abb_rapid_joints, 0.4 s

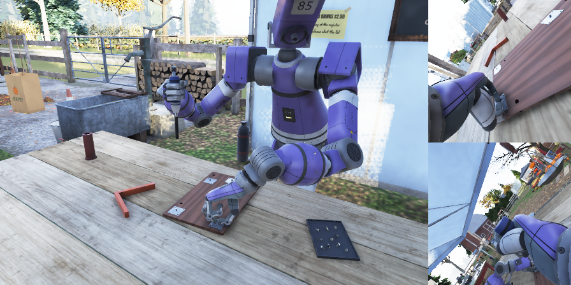R joints 34 42 16 123 112 -47 45, 458 -179 329, -1 100 9, 100 0 8, 0, tips 34 65 102, 20 38 68, 5 37 68, -10 33 63. L joints 74 18 -36 76 55 -63 -49, 636 50 8, 28 2 -96, -32 94 -8, 0, tips 19 -40 105, 19 -55 107, 6 -45 63, -10 -43 56. Torso joints 353. Base. Camera 1186 430 498, -77 -54 -35, -58 82 0
T_ROB_R: MoveAbsJ [34.3,41.9,16.3,123.0,112.1,-46.7,44.6], vmax, fine, tool0;
T_ROB_R: g_MoveTo 0.0;
T_ROB_R: Set_thumb [34.2,65.0,102.3];
T_ROB_R: Set_index [19.6,37.6,68.4];
T_ROB_R: Set_middle [4.8,36.7,68.0];
T_ROB_R: Set_ring [-9.9,33.1,62.7];
T_ROB_L: MoveAbsJ [74.4,18.0,-36.4,75.7,55.1,-62.5,-49.4], vmax, fine, tool0;
T_ROB_L: g_MoveTo 0.0;
T_ROB_L: Set_thumb [18.6,-39.7,105.5];
T_ROB_L: Set_index [19.3,-55.2,107.2];
T_ROB_L: Set_middle [6.2,-44.9,62.8];
T_ROB_L: Set_ring [-10.1,-43.0,55.5];
Set_torso [352.5];
Set_base [0.0,0.0,0.0];

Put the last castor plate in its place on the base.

T_ROB_R: MoveAbsJ [34.5,42.2,16.1,123.0,112.0,-46.7,44.8], vmax, fine, tool0;
T_ROB_R: Set_thumb [33.6,65.5,101.5];
T_ROB_R: Set_index [21.3,44.4,58.2];
T_ROB_R: Set_middle [5.0,43.6,58.3];
T_ROB_R: Set_ring [-10.5,43.1,53.7];
T_ROB_L: MoveAbsJ [74.0,17.8,-36.6,75.1,54.9,-62.1,-49.8], vmax, fine, tool0;
T_ROB_L: Set_thumb [19.4,-44.9,103.0];
T_ROB_L: Set_index [19.7,-51.0,104.9];
T_ROB_L: Set_middle [6.2,-44.6,62.9];
T_ROB_L: Set_ring [-10.1,-42.8,55.7];
